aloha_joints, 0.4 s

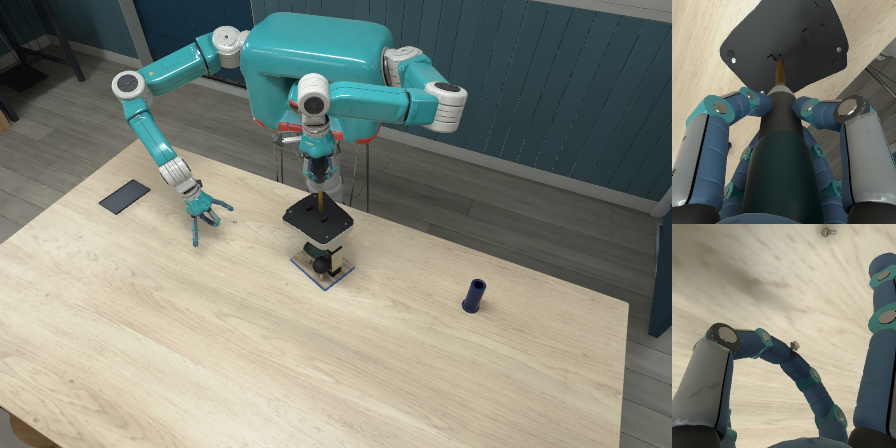R joints 64 58 -84 99 -89 52 156, 438 -212 64, -1 33 -94, 29 90 32, 0, tips 0 -4 111, 76 0 122, 0 6 111, -84 0 118. L joints 95 49 -65 97 -74 101 -40, 439 144 367, -4 0 -100, -34 -94 1, 22, tips 0 17 122, 20 0 123, 0 -18 123, -16 0 123. Torso joints 471. Base. Camera 1212 430 1079, -64 -21 -74, -29 96 -1
[1.661, 0.848, -1.134, 1.685, -1.296, 1.766, -0.693, 0.18, 0.000, 0.017, 0.122, 0.020, 0.000, 0.123, 0.000, -0.018, 0.123, -0.016, 0.000, 0.123, 1.112, 1.015, -1.466, 1.732, -1.547, 0.899, 2.723, 0.00, 0.000, -0.004, 0.111, 0.076, 0.000, 0.122, 0.000, 0.006, 0.111, -0.084, 0.000, 0.118, 0.471, 0.000, 0.000, 0.000]

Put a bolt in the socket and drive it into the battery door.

[1.662, 0.849, -1.134, 1.686, -1.296, 1.767, -0.693, 0.06, 0.002, -0.005, 0.109, -0.013, 0.001, 0.101, 0.008, 0.014, 0.100, 0.011, 0.001, 0.104, 0.891, 1.214, -1.298, 1.834, -1.126, 0.731, 2.910, 0.00, 0.000, 0.004, 0.103, 0.075, 0.000, 0.122, 0.000, -0.009, 0.099, -0.084, 0.000, 0.118, 0.471, 0.000, 0.000, 0.000]
